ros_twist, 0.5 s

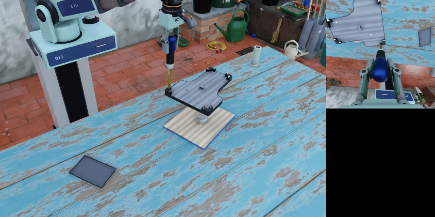R 589 229 382, -3 -1 -100, 18 -98 0, 34. Base. Camera 1347 -303 878, -64 42 -65, 55 83 0

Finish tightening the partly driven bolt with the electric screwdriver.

twist: {linear: {x: 0.000, y: 0.000, z: 0.027}, angular: {x: 0.00, y: 0.00, z: 0.00}}
gripper: {position: 0.000}
cmd_vel: {linear: {x: 0.000, y: 0.000}, angular: {z: 0.000}}
